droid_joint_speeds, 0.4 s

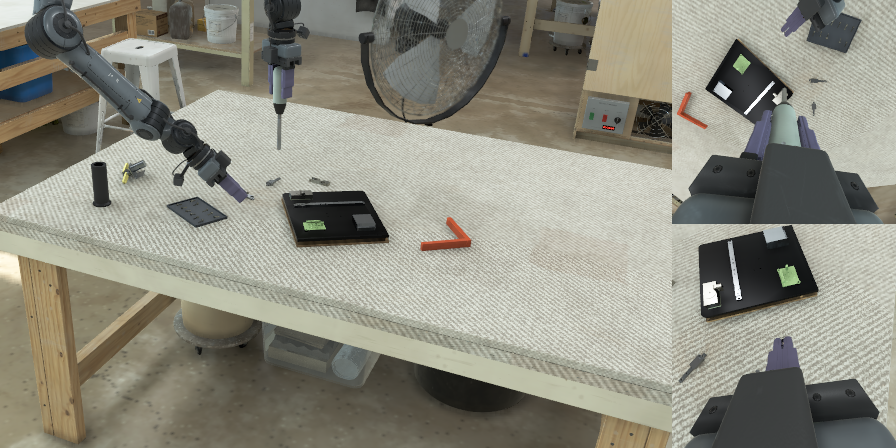R joints 34 26 -103 73 11 -15 48, 408 -17 854, 46 53 -71, 81 -59 9, 2. L joints 89 27 -117 112 -65 -11 86, 382 122 1094, 1 0 -100, -100 -6 -1, 35. Torso joints 681. Base. Camera 1841 -1016 1663, -65 61 -45, 66 75 6

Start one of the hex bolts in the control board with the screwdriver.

[-0.25, -0.19, 0.22, -0.51, 0.55, 0.63, 0.17, 1.00, -0.05, -0.34, 0.11, 0.09, -0.12, -0.04, 0.33, 1.00, 0.001, 0.000, 0.000, 0.000]
